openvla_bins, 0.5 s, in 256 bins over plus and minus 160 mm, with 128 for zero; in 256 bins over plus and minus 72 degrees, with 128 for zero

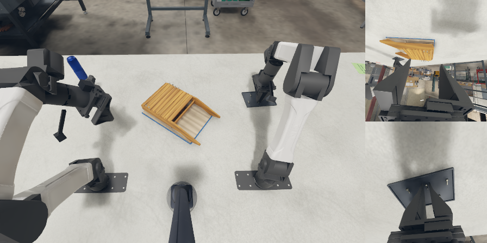R 371 -100 803, -2 53 84, -100 1 -3, 14. L -263 -30 560, 47 3 88, -67 -64 38, 70. Camera 1392, 0 -55 -84

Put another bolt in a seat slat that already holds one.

128 129 127 127 128 128 0 128 128 128 128 128 128 238
